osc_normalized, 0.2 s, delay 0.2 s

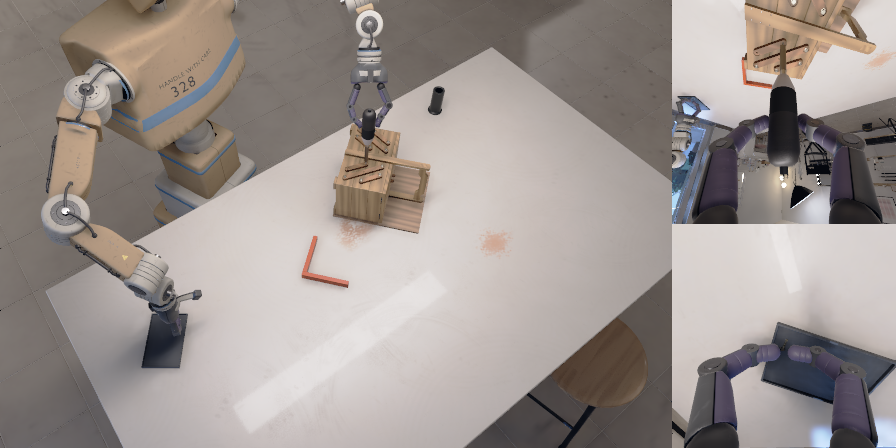R 336 -490 777, -9 9 -99, 71 -69 -13, 8, tips 0 -12 130, 0 12 130. L 553 115 1091, 33 -50 -80, 83 56 -1, 28, tips 0 22 145, 0 -23 146. Base. Camera 996 -780 2135, -28 47 -84, 85 52 0

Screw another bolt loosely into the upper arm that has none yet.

[0.000, 0.000, 0.000, 0.000, 0.000, 0.000, 0.87, 0.000, 0.000, 0.000, 0.000, 0.000, 0.000, -0.003, -0.001, 0.002, 0.000, 0.000, 0.000, 0.79, 0.000, 0.000, 0.000, 0.000, 0.000, 0.000, 0.000, 0.000, 0.000]
